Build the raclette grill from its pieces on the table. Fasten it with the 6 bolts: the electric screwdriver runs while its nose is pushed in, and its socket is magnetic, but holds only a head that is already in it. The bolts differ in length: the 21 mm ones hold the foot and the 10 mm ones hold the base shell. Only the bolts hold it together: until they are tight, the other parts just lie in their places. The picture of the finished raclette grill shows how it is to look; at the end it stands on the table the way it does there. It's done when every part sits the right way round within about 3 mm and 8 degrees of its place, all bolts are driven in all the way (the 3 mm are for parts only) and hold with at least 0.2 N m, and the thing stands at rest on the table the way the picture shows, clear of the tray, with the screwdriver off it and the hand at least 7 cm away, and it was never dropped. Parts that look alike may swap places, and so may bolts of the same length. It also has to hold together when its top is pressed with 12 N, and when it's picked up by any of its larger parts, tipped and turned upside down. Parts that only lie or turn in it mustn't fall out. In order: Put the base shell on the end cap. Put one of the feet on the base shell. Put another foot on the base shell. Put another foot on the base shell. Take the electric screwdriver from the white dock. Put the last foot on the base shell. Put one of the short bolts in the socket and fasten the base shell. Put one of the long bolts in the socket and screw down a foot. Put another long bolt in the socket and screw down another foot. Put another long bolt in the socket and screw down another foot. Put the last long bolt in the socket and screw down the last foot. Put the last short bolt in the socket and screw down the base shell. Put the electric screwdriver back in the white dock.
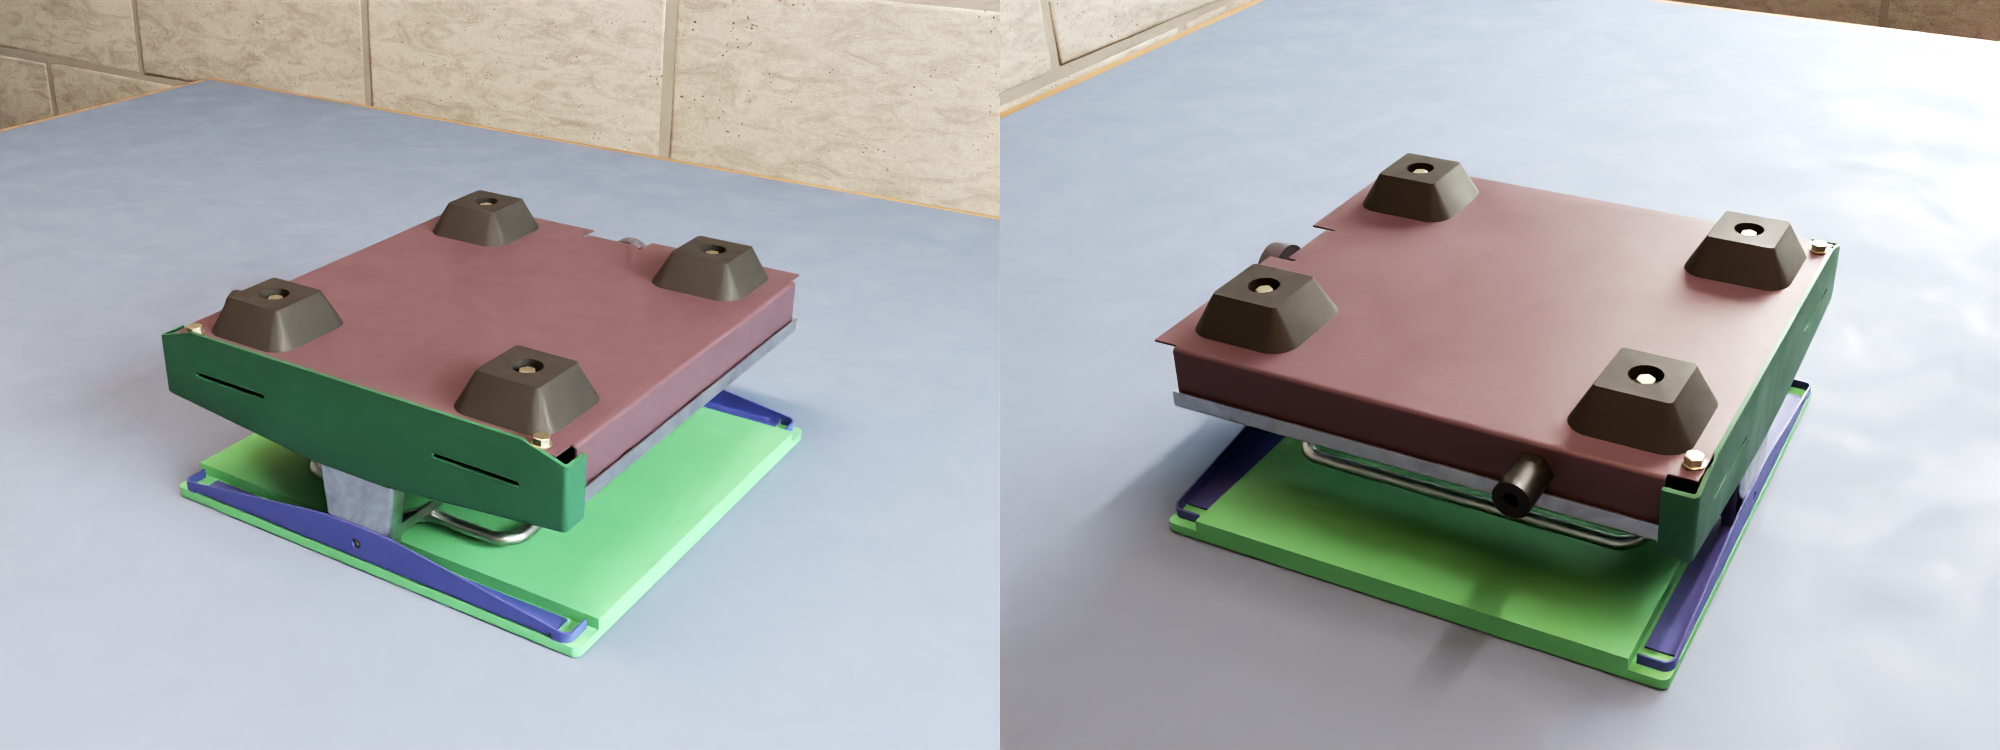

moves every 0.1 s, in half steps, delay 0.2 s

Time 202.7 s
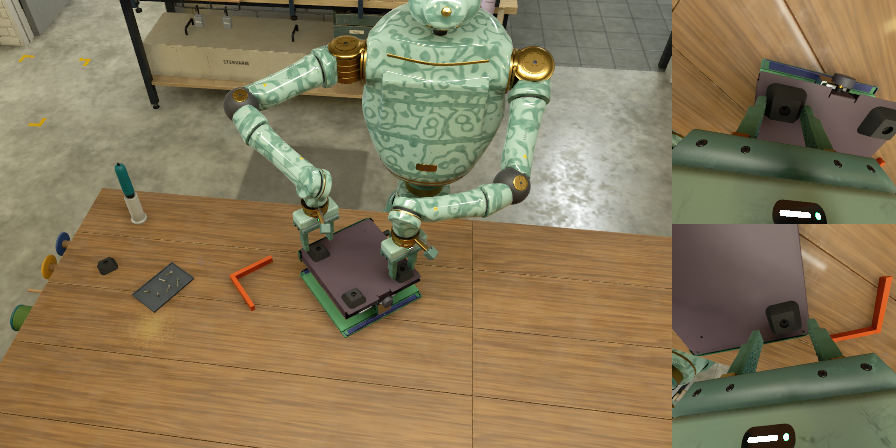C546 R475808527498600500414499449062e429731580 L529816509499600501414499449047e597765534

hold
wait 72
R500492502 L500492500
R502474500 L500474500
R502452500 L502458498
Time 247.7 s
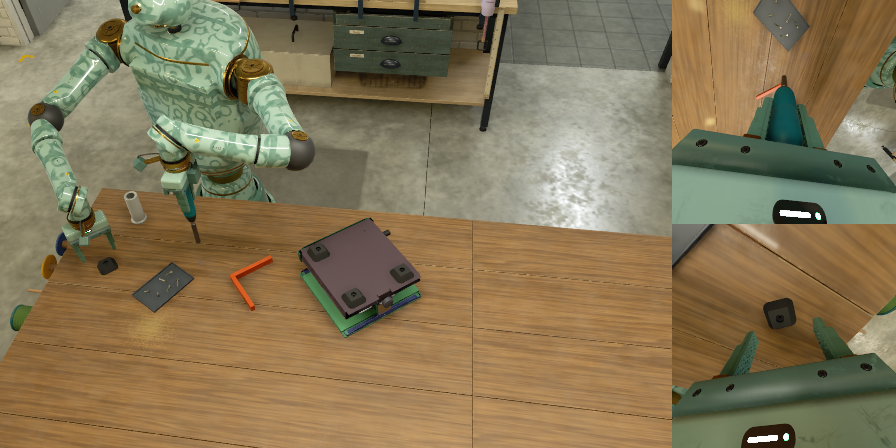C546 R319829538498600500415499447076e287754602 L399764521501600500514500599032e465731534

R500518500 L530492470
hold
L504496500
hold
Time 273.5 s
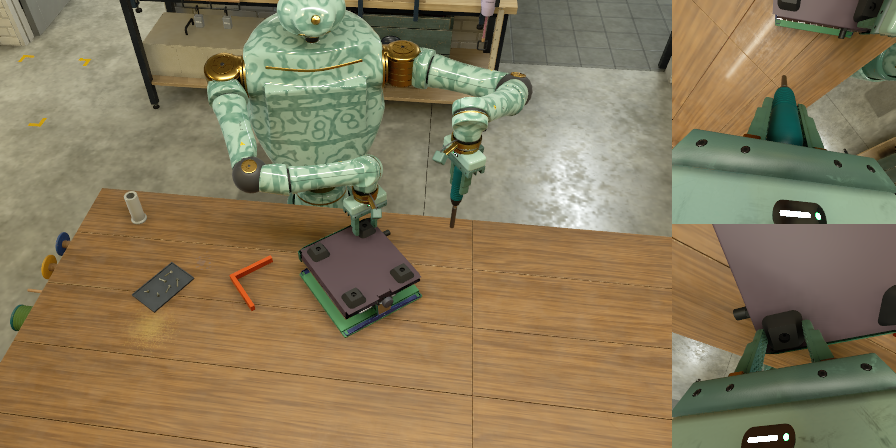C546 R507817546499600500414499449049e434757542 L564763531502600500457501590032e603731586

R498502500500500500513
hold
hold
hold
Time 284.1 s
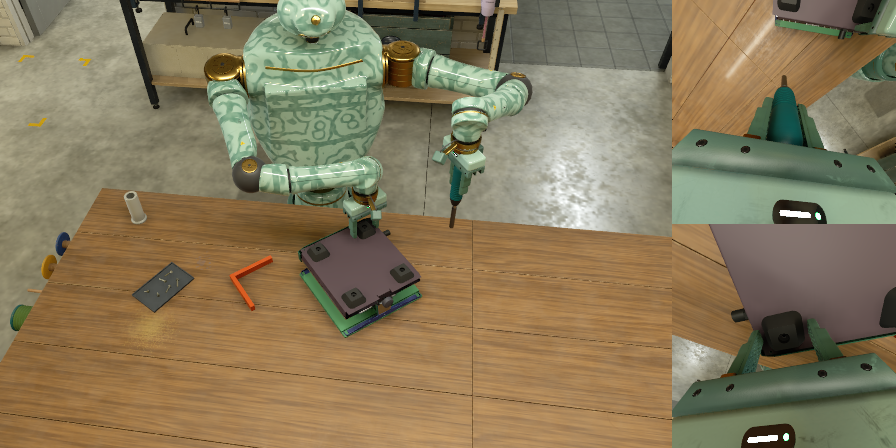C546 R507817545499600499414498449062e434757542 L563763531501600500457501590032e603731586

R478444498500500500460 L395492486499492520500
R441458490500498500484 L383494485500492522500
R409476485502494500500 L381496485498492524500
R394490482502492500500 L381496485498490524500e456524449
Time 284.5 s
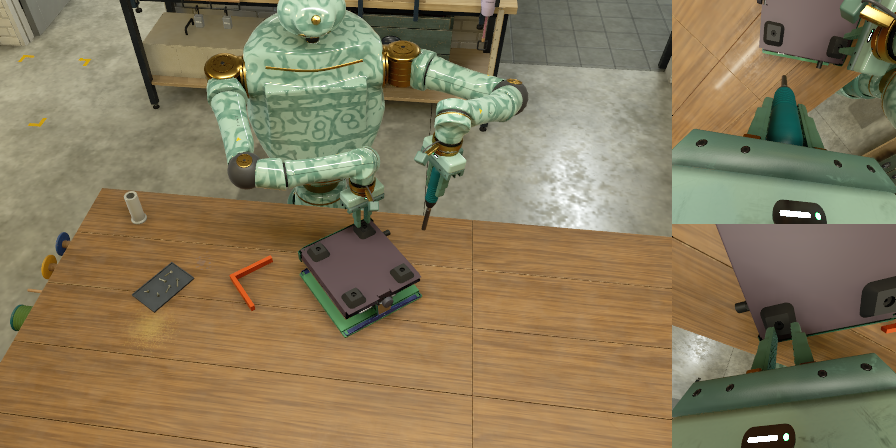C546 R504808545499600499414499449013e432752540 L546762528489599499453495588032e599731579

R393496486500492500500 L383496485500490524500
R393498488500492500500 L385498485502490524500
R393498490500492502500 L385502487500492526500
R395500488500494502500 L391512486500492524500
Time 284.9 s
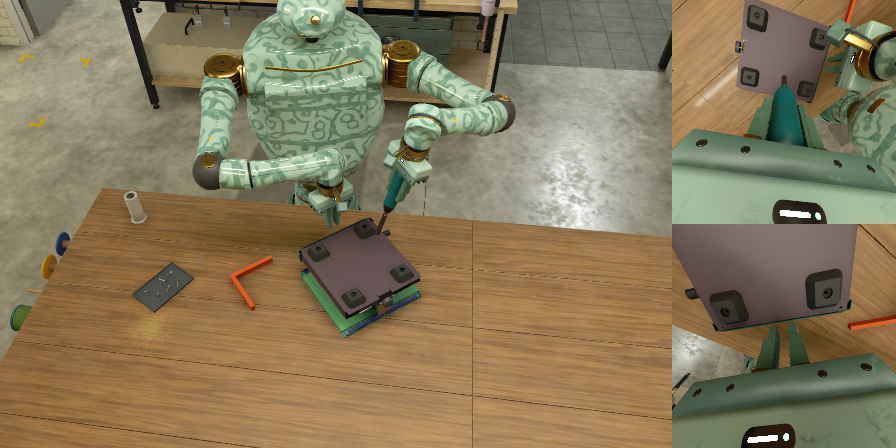C546 R482806541500600499417499444013e412749537 L521761524473596498448487585032e590735568

R397504488500494502500 L402520483502492524500
R393504488502492502500 L425522488501492518500
R391504488502492502500 L450518496499496512500e473538490
R393504484500494500500 L476508502498498506500
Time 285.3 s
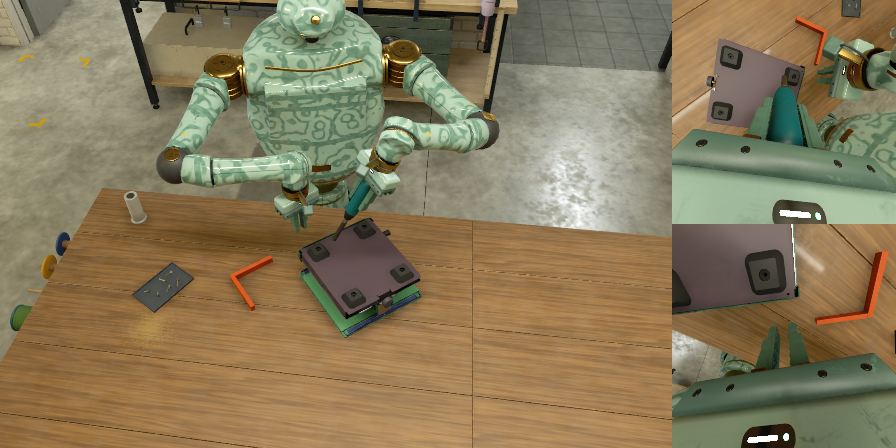C546 R460806539499600499420499440013e389746541 L498765520457590497447477581032e579741560

R392504480500494500500
R394502482500492502500
R396498482500492502500
R397496486500492500500
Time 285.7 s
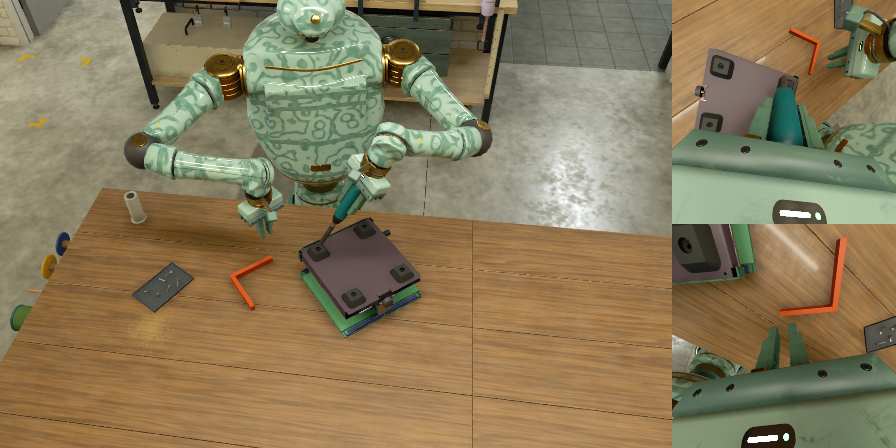C546 R437807535500600499423499436013e368743551 L494767520454589496446476581032e575746559

R397496486500494500500
R395498484500494502500
R394498480500492502500
R394496480500492500500 L500498500500500502500
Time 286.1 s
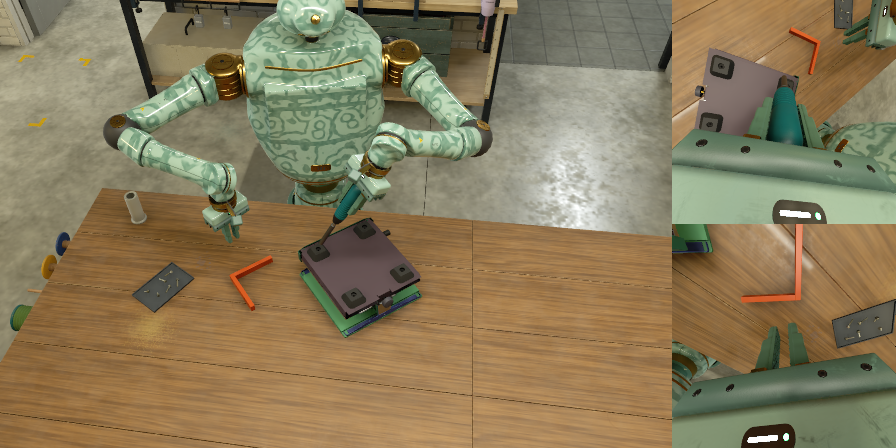C546 R415807531500600499427499432013e353739566 L494767520454589496446476581032e575746559

R395494484500494500500
R397500488498494502500
R399510487498494502500
R403522489500492502500
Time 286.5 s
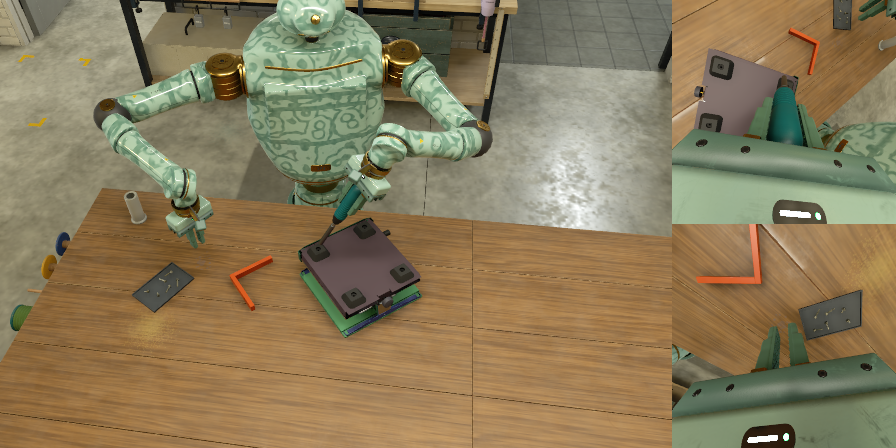C546 R392806527500600499431499428013e344737579 L494767520454588496446475581032e575747559

R407530487500492500500
R411538487500492500500
R417544488500494502500
R435538493498496502500
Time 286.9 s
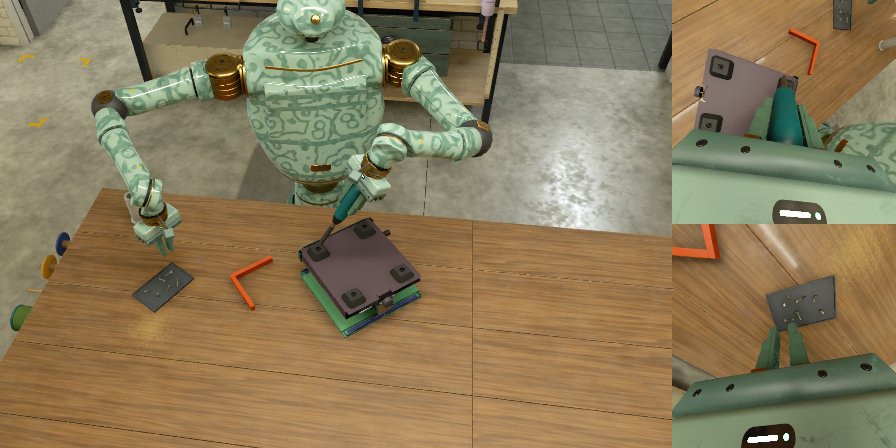C546 R372811524500600499435499424013e340736588 L494767520454588496446475581032e575747559

R458526495
R480512497
R496502498500498500500
hold
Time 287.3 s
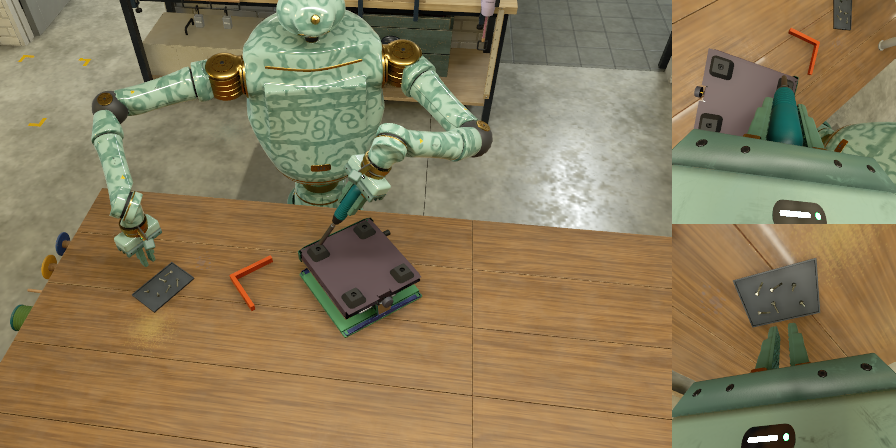C546 R359819522499600499437498422013e340738589 L494767520454589496446475581032e575747559

hold
hold
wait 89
R500500500500502500500
R502506494500512500500
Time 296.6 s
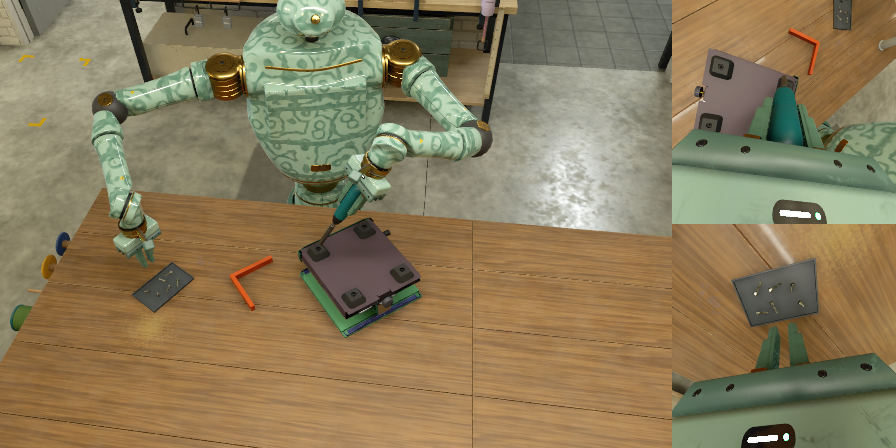C546 R359819522499600499438499422013e340738589 L494767520454589496446475581032e575747559

R503516486500524500500
R506530473500544500500
R509540465500558500500
R510546469500552502500
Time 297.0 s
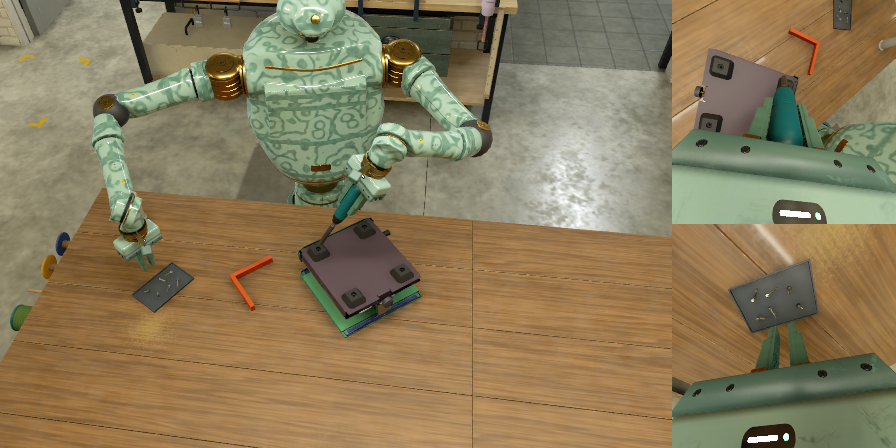C546 R360821520499600499428499430013e341739587 L494767520454589496446475581032e575747559

R510548477498538502500e519518464
R505538488498520500500
R502524496
R500512502
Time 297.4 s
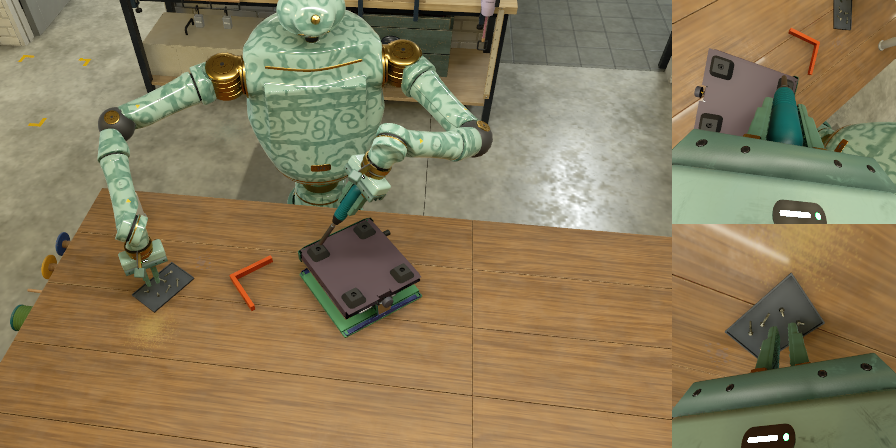C546 R362831513499600500409499458013e345743578 L494767520454589496446475581032e575747559

hold
R500500502
hold
hold
hold
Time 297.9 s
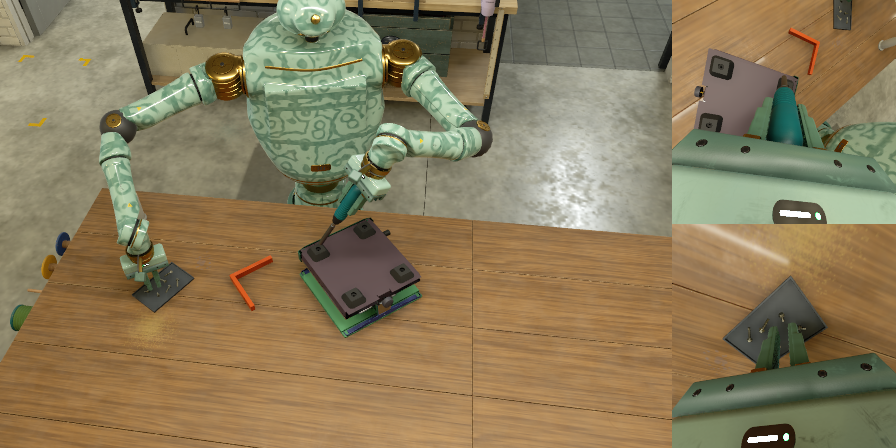C546 R361834513499600499409499459013e346744577 L494767520454589496446475581032e575747559

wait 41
R500500502
R500506502
R500516502
R500526504500498500500
R498530504
R498528504
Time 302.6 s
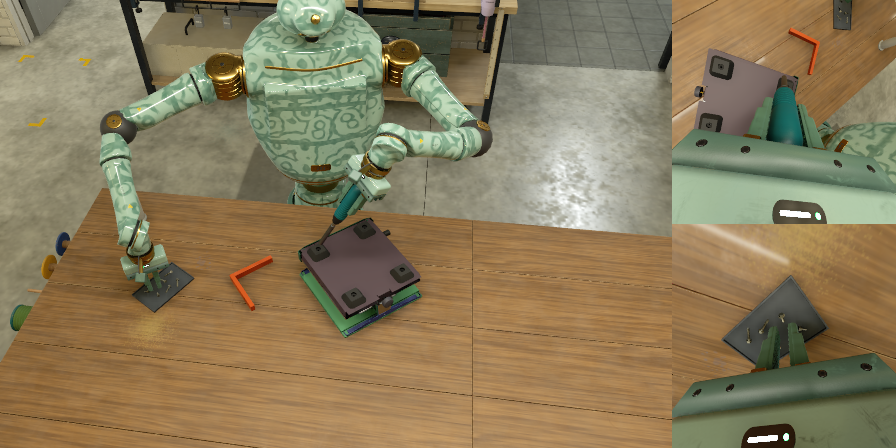C546 R361836513499600499409499459013e346745577 L494767520454589496446475581032e575747559

R500522502
R500512502
R500504500
R500504500
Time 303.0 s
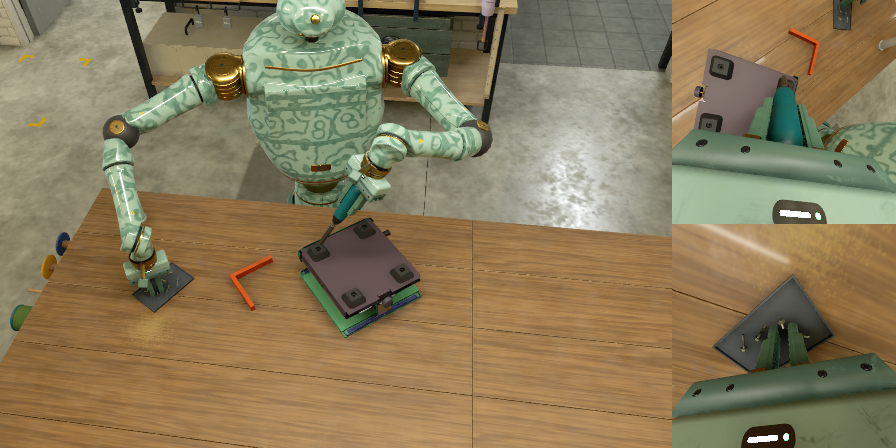C546 R361842514499600499409499458013e347748576 L494767520454589496446475581032e575747559

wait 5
R500506502
hold
R500506502500500500494
hold
hold
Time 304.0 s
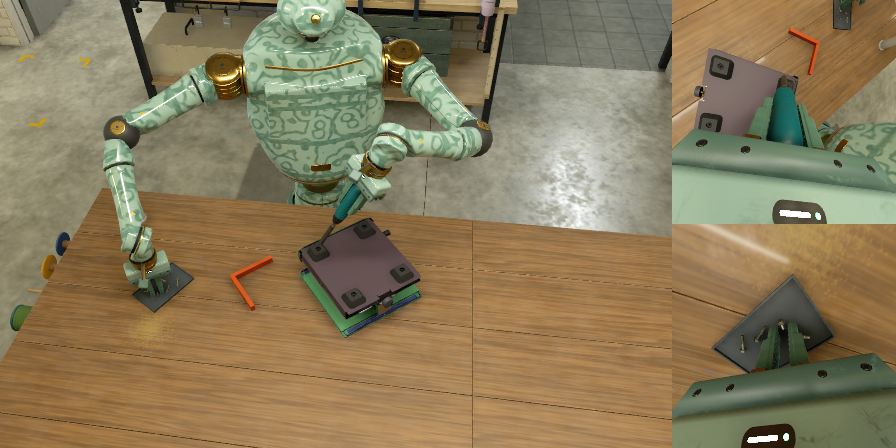C546 R361842514499600499409499458013e348748575 L494767520454588496446475581032e575747559

hold
R500506502500500500495
hold
hold
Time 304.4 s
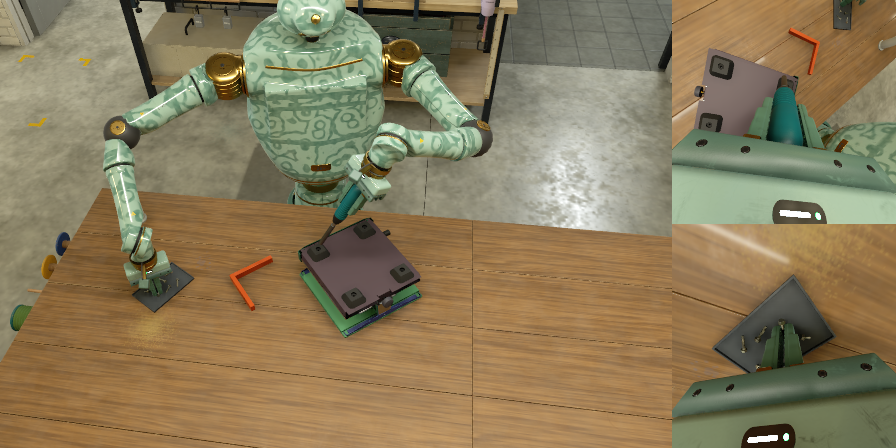C546 R361842514499600500409499458004e348748575 L494767520454588496446475581032e575747559

hold
hold
hold
hold
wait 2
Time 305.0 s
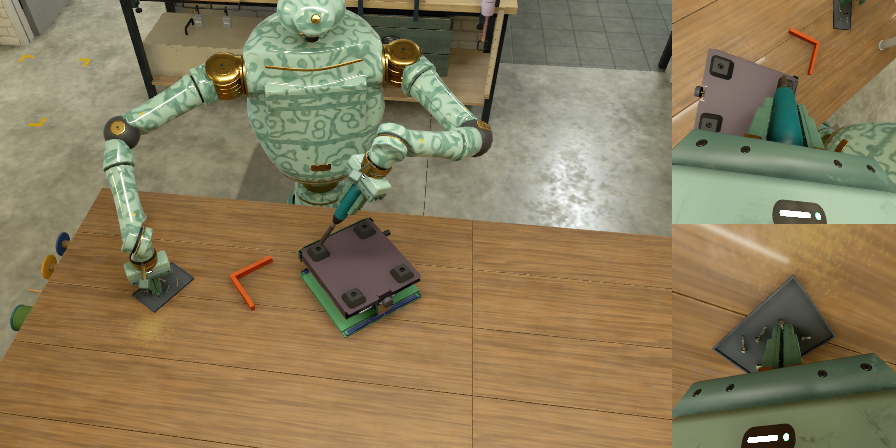C546 R361842514499600500409499459002e348748575 L494767520454588496446475581032e575747559

hold
hold
hold
hold
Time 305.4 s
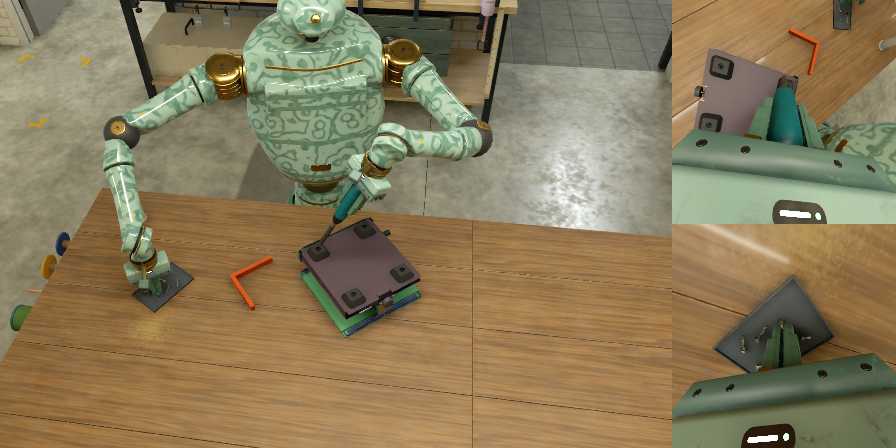C546 R361842514499600500409499459002e348748575 L494767520454588496446475581032e575747559

hold
hold
hold
hold
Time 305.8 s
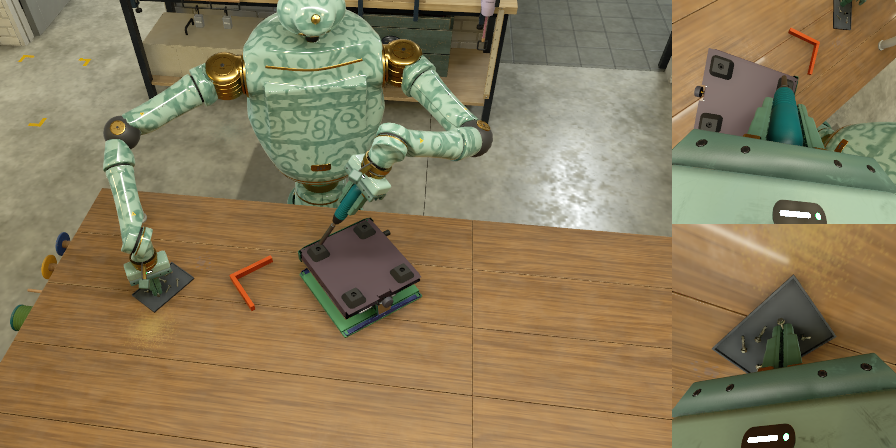C546 R361842514499600500409499459002e348748575 L494767520454588496446475581032e575747559

hold
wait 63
R500502502
R500490502
R508476501500496500500
